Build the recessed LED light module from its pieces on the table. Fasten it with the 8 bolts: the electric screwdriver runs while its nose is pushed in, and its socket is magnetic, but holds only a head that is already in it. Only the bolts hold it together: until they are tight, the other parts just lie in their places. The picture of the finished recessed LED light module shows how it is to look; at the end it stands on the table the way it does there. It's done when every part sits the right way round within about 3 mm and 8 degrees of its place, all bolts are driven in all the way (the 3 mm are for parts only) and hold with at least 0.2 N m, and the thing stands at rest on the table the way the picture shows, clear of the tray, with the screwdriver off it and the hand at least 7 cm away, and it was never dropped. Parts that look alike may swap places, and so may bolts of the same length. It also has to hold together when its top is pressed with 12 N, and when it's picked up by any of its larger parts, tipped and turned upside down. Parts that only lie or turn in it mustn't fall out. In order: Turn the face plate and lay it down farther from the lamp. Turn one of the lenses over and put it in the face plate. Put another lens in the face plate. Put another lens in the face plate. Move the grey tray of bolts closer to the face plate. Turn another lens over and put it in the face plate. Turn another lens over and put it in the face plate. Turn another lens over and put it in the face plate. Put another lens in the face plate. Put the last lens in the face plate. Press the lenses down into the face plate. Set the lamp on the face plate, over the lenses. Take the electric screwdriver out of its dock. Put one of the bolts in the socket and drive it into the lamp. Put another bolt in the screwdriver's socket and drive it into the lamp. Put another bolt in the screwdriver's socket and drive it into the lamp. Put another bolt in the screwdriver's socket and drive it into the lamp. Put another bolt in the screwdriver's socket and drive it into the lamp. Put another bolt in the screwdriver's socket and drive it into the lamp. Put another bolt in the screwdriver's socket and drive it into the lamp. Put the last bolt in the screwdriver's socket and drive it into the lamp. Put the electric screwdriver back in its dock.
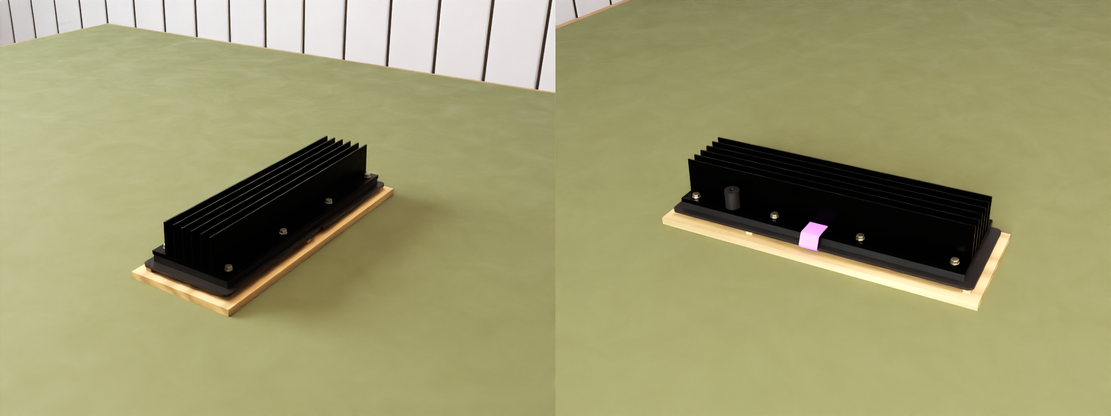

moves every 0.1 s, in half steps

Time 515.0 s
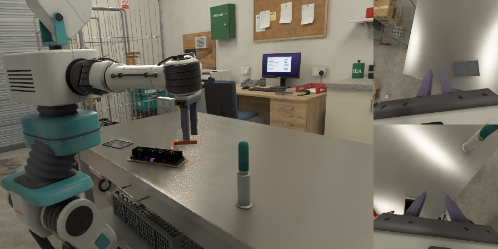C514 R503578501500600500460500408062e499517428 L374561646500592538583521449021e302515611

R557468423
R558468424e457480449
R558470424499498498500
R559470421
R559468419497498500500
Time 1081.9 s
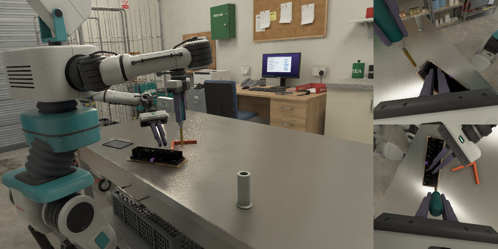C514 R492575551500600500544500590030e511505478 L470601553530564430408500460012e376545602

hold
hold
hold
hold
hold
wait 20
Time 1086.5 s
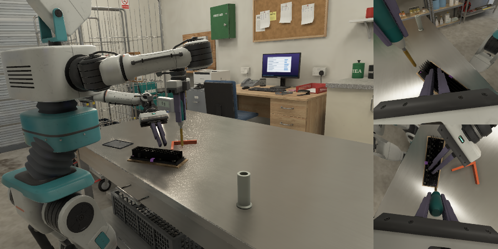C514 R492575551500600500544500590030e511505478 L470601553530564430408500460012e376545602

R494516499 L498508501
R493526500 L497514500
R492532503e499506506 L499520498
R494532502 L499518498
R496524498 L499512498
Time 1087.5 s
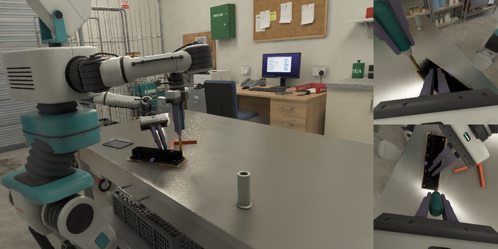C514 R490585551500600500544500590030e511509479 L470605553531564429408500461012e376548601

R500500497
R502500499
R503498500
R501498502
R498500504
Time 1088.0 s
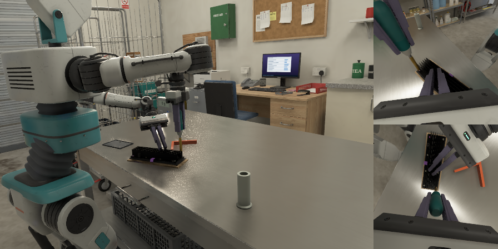C514 R490585551500600500544500590030e511509479 L470605553531564429408500461012e376548601

R496500501
R498500497
R500500497
R504500499
R504498502
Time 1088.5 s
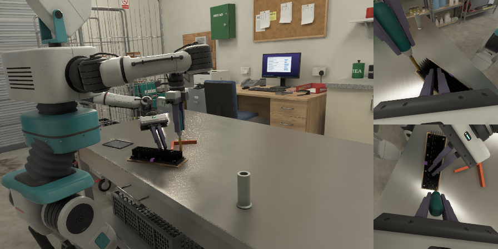C514 R490585551500600500544500590030e511509479 L470605553531564429408500460012e376548601

R500498503
R497498502
R494498499
R496500498
R500500497
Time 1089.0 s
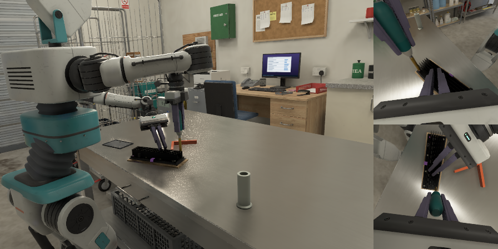C514 R490585551501600500544500590030e511509479 L470605553531564429408500461012e376548601

R502502499
R503504500
hold
hold
hold
hold
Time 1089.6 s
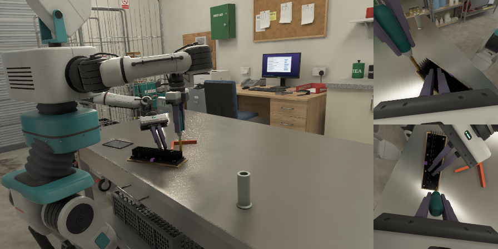C514 R490586551500600500544500590030e511509479 L470605553531564429408500460012e376548601

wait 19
R500500500
R500502500
R500506500
R502508499
R500510497
R500512497
R500512500
R500514500
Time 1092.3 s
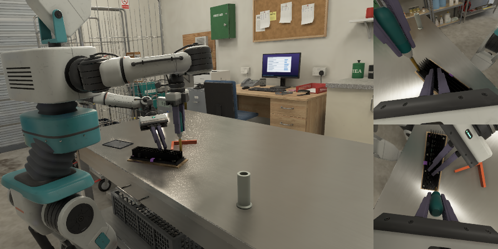C514 R490587551500600500544500590030e511510479 L470605553531564429408500460012e376548601

hold
R500514497
R500516497
hold
hold
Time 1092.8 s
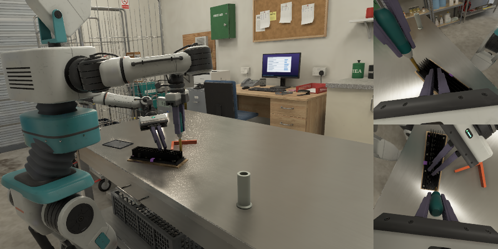C514 R490587551500600500544500590030e511510479 L470605553531564429408500460012e376548601

hold
hold
hold
hold
hold
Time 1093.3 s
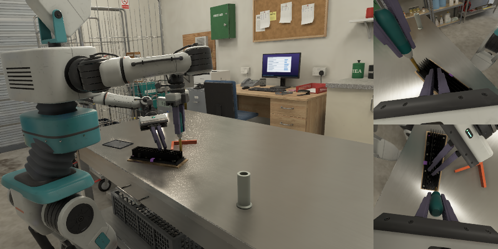C514 R490587551500600500544500590030e511510479 L470605553531564429408500460012e376548601

hold
hold
hold
hold
hold
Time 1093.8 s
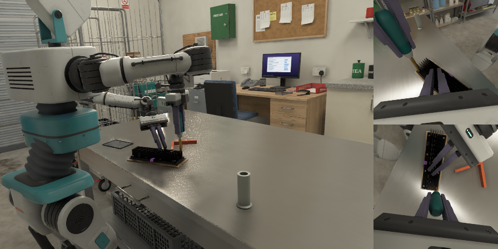C514 R490587551500600500544500590030e511510479 L470605553531564429408500461012e376548601

hold
hold
hold
hold
hold
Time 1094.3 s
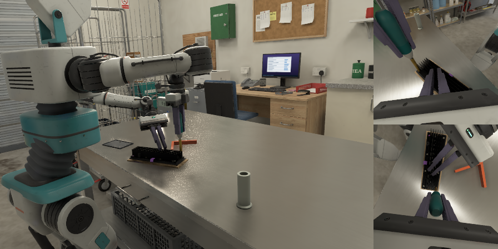C514 R490588551500600500544500590030e511510479 L470605553531564429408500461012e376548601

hold
hold
hold
hold
hold
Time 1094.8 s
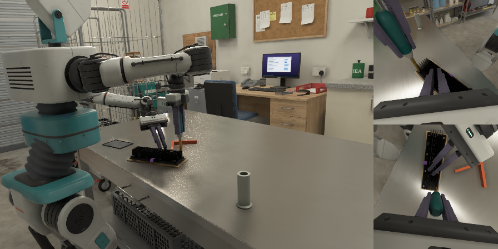C514 R490588551500600500544500590030e511510479 L470605553531564429408500461012e376548601

hold
hold
hold
hold
hold
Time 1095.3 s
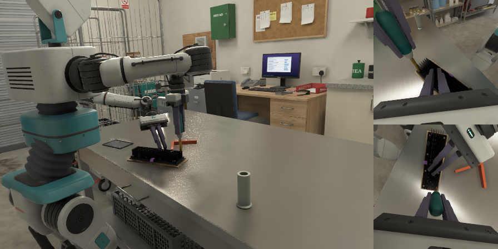C514 R490588551500600500543500590030e511510479 L470605553531564429408500461012e376548601

hold
hold
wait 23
R500508500
R500504500
R499498498
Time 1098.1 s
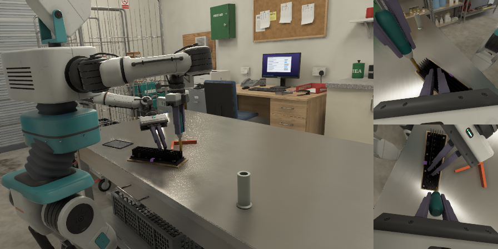C514 R490588551500600500544500590030e511510479 L470605553531564429408500461012e376548601

R499488498
R500478500
R501456502
R499448508498506501500
R486458518494526499500
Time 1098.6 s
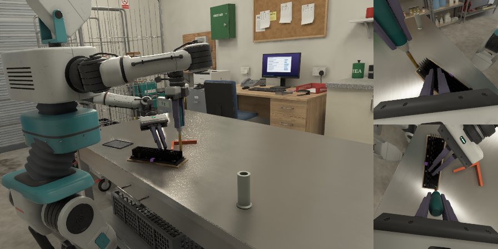C514 R490579552500600500546500589030e511507480 L470605553531564429408500460012e376548601

R473472527492546499500e488476551 L498504501
R467482537490558500500 L498496501
R465488543490564503500 L496486505503500500500
R463490545491566504500 L486476518507502502500e490468517
R462490543491566504500 L471476534515504506500
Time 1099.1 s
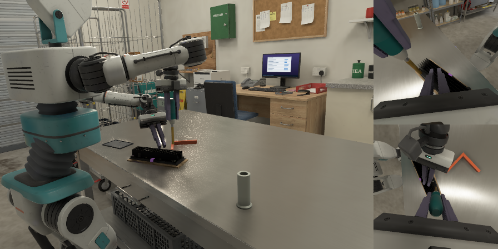C514 R481574562495599490585509551030e506503496 L469603555530566431408500461012e375544603

R461492541491564504500 L457486552522506509500
R461494539492564506500 L448498564526508511500
R463494537494564509500 L444502569528508511500
R463494535494562509500 L445502571528508511500
R463496530494562509500 L444502572528510511500
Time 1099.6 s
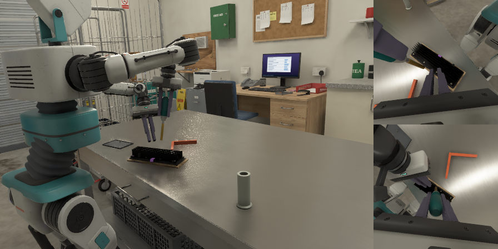C514 R472573571483598489599517497030e501503507 L456601570520582446406501466012e368533611

R463498530497562510500 L444502572530510510500
R463496527500562510500 L442500570530508510500
R461494524501562512500 L442500570530508510500
R459496523501562512500 L444500572532508509500
R457496519501562512500e507492482 L444500572532508509500
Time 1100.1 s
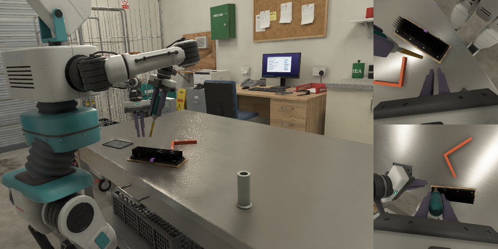C514 R460572580469595503574526438030e502504506 L439601592508596473403501475012e360523616

R455496516501558512500 L444500569532510509500
R458496514503554510500 L446500568530510507500e472466509
R464498509503544508500 L444500569530508507500
R471498504504534505500 L443504567530508507500
R478500504504524505500 L442510566532508506500
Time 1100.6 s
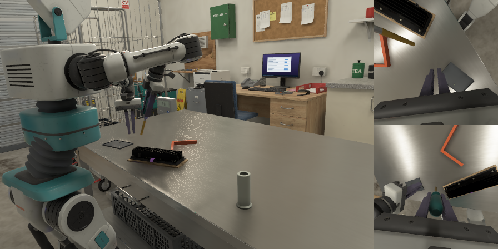C514 R450572583467592520539532414030e504500501 L425601610501600499402501482012e351515618

R486498505502514503500 L444510566534508505500
R494498502498506501500 L448518564534508505500
L453526560534510505500
R500500500500500500500 L458532554534508505500
L462534546531508505500
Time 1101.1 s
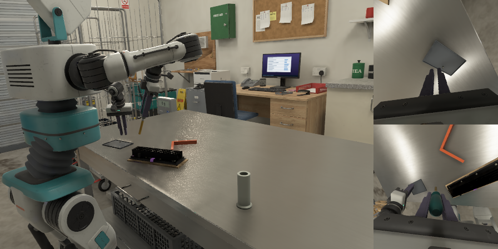C514 R447572584467591524529534411030e504500501 L411606627498595531400501491012e343514619

R502498499 L467532537527506503500
L473528527520504500500
R500498500 L483520518513504500500
L490510510508502501500
L494504505
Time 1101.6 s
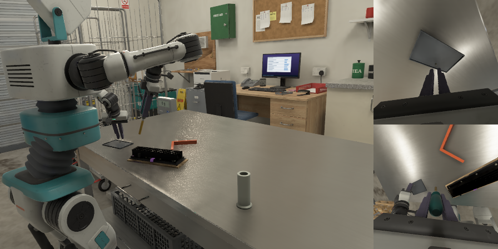C514 R447572584467591524529534411030e504500501 L403614636498587549400500496012e341518619

hold
L500500500
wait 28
L500502500
L499504498
L499506496
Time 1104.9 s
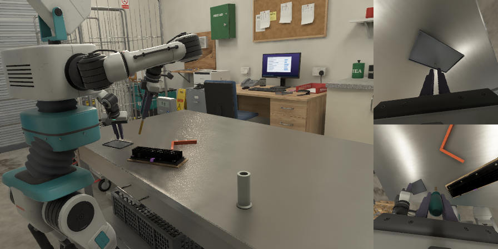C514 R447572584467591524529534411030e504500501 L403614636498587550400500496012e341518619

L499508496
L499510496
L499510498
L499510498
L499508498
